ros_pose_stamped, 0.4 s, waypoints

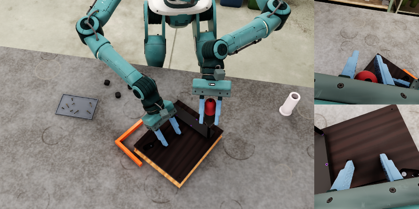R 652 -137 826, 49 39 -78, 63 -78 0, 56. L 698 -36 1005, 81 -16 -56, -26 -96 -11, 34. Base. Camera 1154 -239 1830, -54 6 -84, 10 100 0
right_pose: {position: {x: 0.6516, y: -0.1366, z: 0.8257}, orientation: {x: -0.890, y: -0.314, z: -0.312, w: 0.110}}
right_gripper: {position: 0.0557}
left_pose: {position: {x: 0.6984, y: -0.0361, z: 1.0052}, orientation: {x: 0.873, y: -0.142, z: 0.467, w: 0.013}}
left_gripper: {position: 0.0336}
base: {forward: 0.0000, left: 0.0000, turn_left: 0.000}

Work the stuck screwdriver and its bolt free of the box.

right_pose: {position: {x: 0.6496, y: -0.1382, z: 0.8070}, orientation: {x: -0.894, y: -0.318, z: -0.297, w: 0.106}}
right_gripper: {position: 0.0561}
left_pose: {position: {x: 0.7017, y: -0.0387, z: 1.0018}, orientation: {x: 0.878, y: -0.141, z: 0.458, w: 0.017}}
left_gripper: {position: 0.0096}
